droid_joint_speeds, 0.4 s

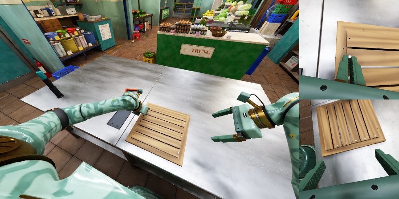R joints 43 27 -19 113 124 -134 12, 461 -136 192, 1 59 -81, 100 -3 -1, 110. L joints 43 48 -53 111 59 -79 67, 522 217 40, 49 -16 -86, -17 -98 8, 6. Torso joints 285. Base. Head 23 46. Camera 162 32 562, 64 27 -72, 39 -92 0

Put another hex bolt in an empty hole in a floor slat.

[0.00, 0.00, 0.00, 0.00, 0.00, 0.00, 0.00, 0.00, 0.00, 0.01, 0.00, 0.02, 0.02, -0.01, 0.00, 0.81, 0.000, 0.000, 0.000, 0.000, 0.00, 0.00]
